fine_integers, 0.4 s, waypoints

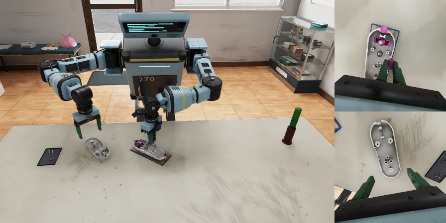R 465 -327 85, -1 0 -100, 62 -78 0, 90. L 507 -23 54, 0 0 -100, -81 58 0, 14. Camera 1402 -4 785, -84 5 -54, 6 100 0
46518,-32722,8470,-29624,-10356,72,8984,50654,-2291,5420,-14349,27934,-46,1424

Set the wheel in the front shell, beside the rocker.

46506,-32734,8482,-29622,-10354,72,8984,50694,-2265,5102,-14381,27908,-54,0
